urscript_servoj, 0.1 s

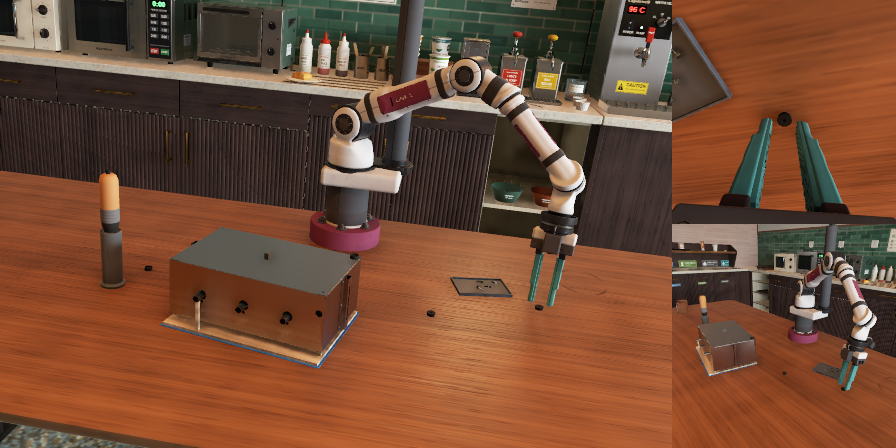R joints -66 56 77 -29 54 76, 244 437 786, 18 -5 -98, 26 97 0, 25. Camera 1500 181 1355, -93 -13 -35, -16 98 8
servoj([-1.1490, 0.9781, 1.3383, -0.5043, 0.9485, 1.3277])
rq_move(175)

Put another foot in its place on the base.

servoj([-1.1466, 1.0000, 1.3300, -0.4679, 0.9294, 1.3125])
